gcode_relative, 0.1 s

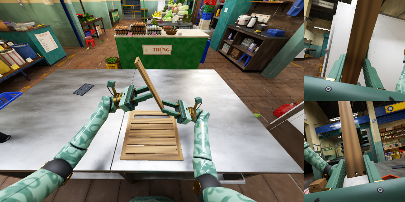R 479 -51 218, 0 92 38, 100 0 0, 39. L 478 15 307, -2 -92 40, -100 1 -2, 38. Base. Head 1 45. Camera 168 1 564, 71 1 -71, 2 -100 0

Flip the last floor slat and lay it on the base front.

T1 G91 G1 X0.0 Y0.0 Z0.0 A0.0 B0.0 C0.0 S64.3
T2 G91 G1 X0.0 Y0.0 Z0.0 A0.0 B0.0 C0.0 S28.0
